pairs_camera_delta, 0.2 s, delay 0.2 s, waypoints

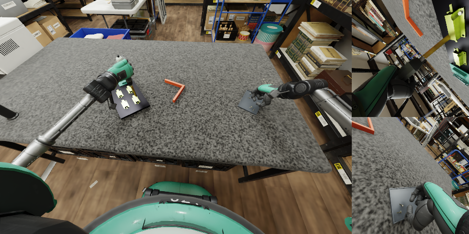R 401 -71 612, 1 56 83, -22 -81 54, 2, tips 18 35 106, 18 59 108, 6 44 74, -10 40 66, -22 39 59. L -252 -245 563, -42 -71 57, -91 30 -30, 0, tips 34 -64 103, 21 -40 66, 5 -38 66, -10 -34 62, -22 -33 59. Base. Camera 509, -2 -55 -83

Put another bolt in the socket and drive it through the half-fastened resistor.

R: position x=-1 y=+0 z=+0 grip=+1 thumb thumb_x=+0 thumb_y=-1 thumb_z=+0 index index_x=+0 index_y=+0 index_z=+0 middle middle_x=+0 middle_y=+0 middle_z=+0 ring ring_x=+0 ring_y=+0 ring_z=+0 little little_x=+0 little_y=+0 little_z=+0 | L: position x=-1 y=+3 z=+4 rotation rx=+0.5 ry=-0.6 rz=+0.4 thumb thumb_x=+0 thumb_y=-1 thumb_z=-1 index index_x=+1 index_y=-8 index_z=-8 middle middle_x=+0 middle_y=-7 middle_z=-7 ring ring_x=+0 ring_y=-7 ring_z=-7 little little_x=-1 little_y=-9 little_z=-11 | base forward=+0 left=+0 turn_left=+0.0
